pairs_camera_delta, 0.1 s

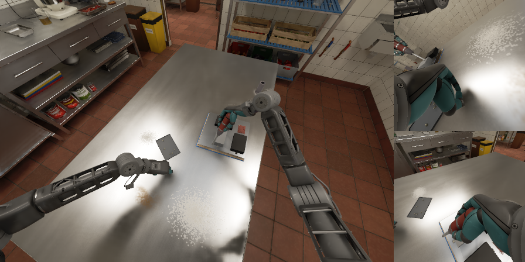R 127 -23 638, -38 78 50, -36 -62 70, 27, tips 14 24 124, 23 66 125, 6 66 125, -10 43 55. L -166 219 688, 2 43 90, -100 8 -2, 0, tips 18 -39 106, 19 -52 108, 7 -44 69, -10 -42 61. Base. Head 0 58. Camera 1476, 0 -52 -85

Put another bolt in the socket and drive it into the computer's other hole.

R: position x=-36 y=+29 z=+4 rotation rx=-6.5 ry=-7.4 rz=+2.2 grip=-15 thumb thumb_x=+3 thumb_y=+30 thumb_z=-10 index index_x=-2 index_y=-15 index_z=-5 middle middle_x=-1 middle_y=-15 middle_z=-6 ring ring_x=+0 ring_y=+0 ring_z=+0 | L: position x=+0 y=+11 z=-7 rotation rx=+0.0 ry=+5.2 rz=+8.5 thumb thumb_x=+0 thumb_y=-1 thumb_z=-1 index index_x=+0 index_y=+1 index_z=-1 middle middle_x=+0 middle_y=+0 middle_z=-1 ring ring_x=+0 ring_y=+0 ring_z=-1
